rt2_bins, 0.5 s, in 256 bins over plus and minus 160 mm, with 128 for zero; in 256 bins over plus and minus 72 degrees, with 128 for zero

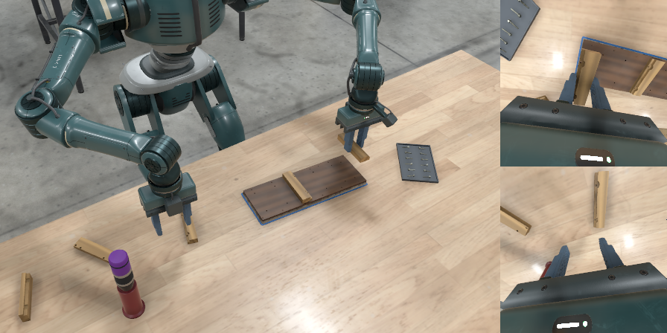R 529 -282 98, 1 0 -100, 11 99 0, 56. L 545 234 98, 1 -1 -100, -11 -99 1, 27. Base. Camera 1200 -517 949, -60 39 -70, 54 84 1

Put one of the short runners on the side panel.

0 128 128 128 128 128 128 125 127 128 128 128 128 128 255 129 97 128
